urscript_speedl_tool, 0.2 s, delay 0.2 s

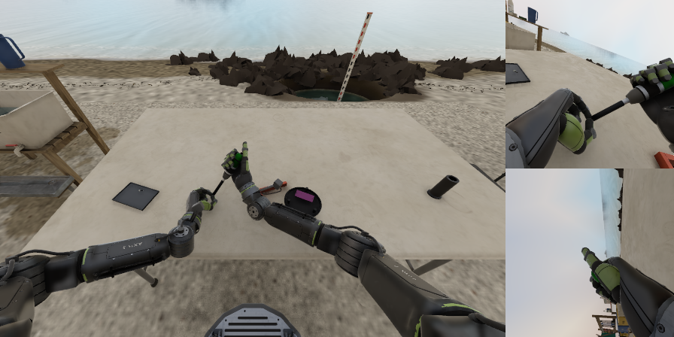R -95 385 462, -68 -71 17, 3 21 98, 0, tips 68 94 80, 22 47 83, 6 36 71, -12 35 71, -28 43 74. L -146 554 405, 56 52 64, 69 14 -71, 0, tips 17 -41 105, 19 -54 107, 7 -45 63, -10 -43 56, -22 -42 51. Base. Head 0 45. Camera 591, 0 71 71, 100 0 0

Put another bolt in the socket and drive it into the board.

speedl(in_tool([0.015, 0.010, 0.000, 0.00, 0.00, 0.00]), a=5) # right
rq_move(255) # right
set_thumb([0.000, 0.000, 0.000]) # right
set_index([0.000, 0.000, 0.000]) # right
set_middle([0.000, 0.000, 0.000]) # right
set_ring([0.000, 0.000, 0.000]) # right
set_little([0.000, 0.000, 0.000]) # right
speedl(in_tool([0.000, 0.000, 0.000, 0.00, 0.00, 0.00]), a=5) # left
rq_move(255) # left
set_thumb([0.000, 0.000, 0.000]) # left
set_index([0.000, 0.000, 0.000]) # left
set_middle([0.000, 0.000, 0.000]) # left
set_ring([0.000, 0.000, 0.000]) # left
set_little([0.000, 0.000, 0.000]) # left
set_base([0.000, 0.000, 0.00])
set_head([0.00, 0.00])
